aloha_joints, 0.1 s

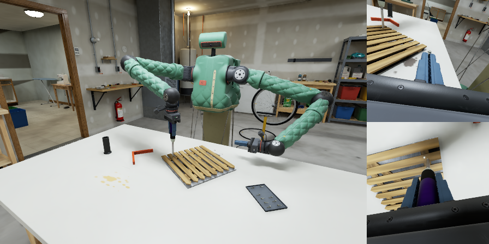R joints 102 22 -113 100 -82 70 -74, 747 32 174, 0 0 -100, -52 -85 0, 30. L joints 10 78 -42 111 -14 59 -116, 527 347 94, -1 -100 -6, -100 1 0, 2. Torso joints 671. Base. Camera 1536 539 539, -83 -46 -31, -48 88 0
[0.183, 1.353, -0.739, 1.945, -0.253, 1.031, -2.017, 0.02, 1.774, 0.390, -1.965, 1.748, -1.438, 1.230, -1.293, 0.27, 0.671, 0.000, 0.000, 0.000]

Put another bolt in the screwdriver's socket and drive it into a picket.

[0.183, 1.353, -0.739, 1.945, -0.253, 1.031, -2.017, 0.04, 1.775, 0.390, -1.964, 1.748, -1.436, 1.231, -1.293, 0.18, 0.671, 0.000, 0.000, 0.000]
